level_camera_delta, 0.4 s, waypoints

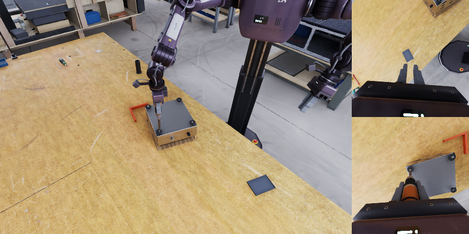R -82 688 760, 0 100 0, -15 0 99, 32. L 507 576 640, -39 91 -17, 20 26 94, 15. Base. Camera 1748, 0 70 71, 100 0 0

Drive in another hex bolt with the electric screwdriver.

R497504500500499501469 L501500500500500500500 B500500500
